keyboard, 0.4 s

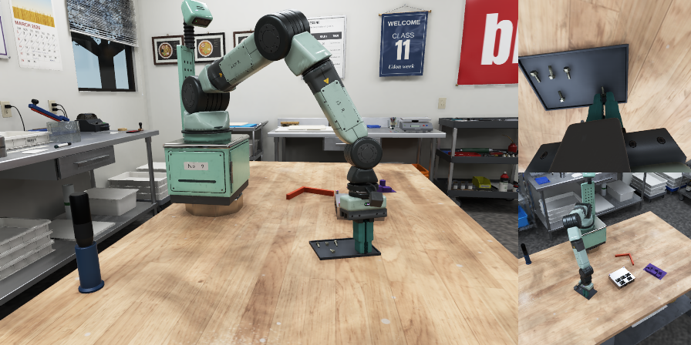R 239 353 751, 2 99 -10, 98 0 20, 8. Camera 372, 0 22 98, 100 2 0

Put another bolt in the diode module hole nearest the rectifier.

> d3 r20 w7 k1 x8
